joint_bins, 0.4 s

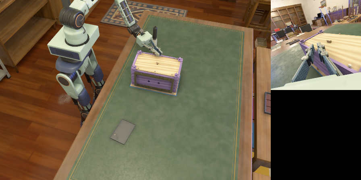R joints -80 76 -30 104 -69 56 -11, 508 184 937, 82 -56 -13, -56 -83 -1, 13. Torso joints 448. Base. Camera 738 -1001 2000, -20 60 -77, 95 31 -1

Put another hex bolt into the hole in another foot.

130 108 126 138 139 128 136 25 128 128 128 128
